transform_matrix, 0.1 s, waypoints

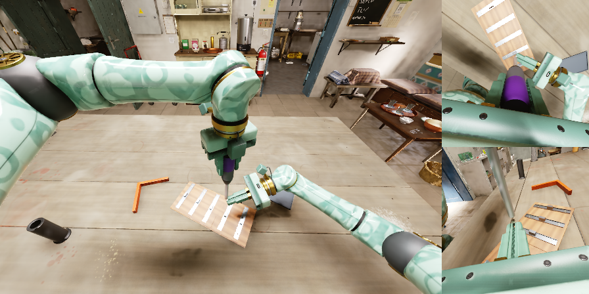R 411 -23 860, -26 92 -28, 96 27 0, 2. L 407 -9 1042, -1 -1 -100, 43 -90 0, 33. Base. Camera 165 2 1339, 73 2 -68, 2 -100 0
right matrix: -0.078 0.962 -0.260 0.411 0.273 0.272 0.923 -0.023 0.959 0.001 -0.284 0.860; gripper: 0.002
left matrix: 0.902 0.432 -0.005 0.407 0.432 -0.902 -0.005 -0.009 -0.007 0.002 -1.000 1.042; gripper: 0.033
base: 0.000 0.000 0.000

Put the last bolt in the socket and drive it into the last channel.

right matrix: -0.080 0.964 -0.254 0.410 0.280 0.266 0.923 -0.023 0.957 0.003 -0.291 0.860; gripper: 0.004
left matrix: 0.895 0.446 -0.003 0.408 0.446 -0.895 -0.005 -0.010 -0.005 0.003 -1.000 1.044; gripper: 0.023
